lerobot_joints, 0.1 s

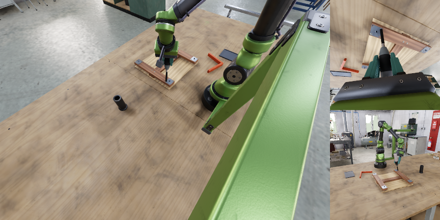R joints 4 2 30 128 -45 61 88, 305 62 144, 19 -32 -93, 86 51 0, 32. Camera 19 449 527, 29 -37 -88, -79 -61 0
{"j1.pos": 3.8, "j2.pos": 2.4, "j3.pos": 30.5, "j4.pos": 127.8, "j5.pos": -45.2, "j6.pos": 61.3, "j7.pos": 88.0, "grip.pos": 34}

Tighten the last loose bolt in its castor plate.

{"j1.pos": 7.6, "j2.pos": 2.2, "j3.pos": 27.7, "j4.pos": 126.8, "j5.pos": -36.5, "j6.pos": 58.6, "j7.pos": 77.6, "grip.pos": 24}
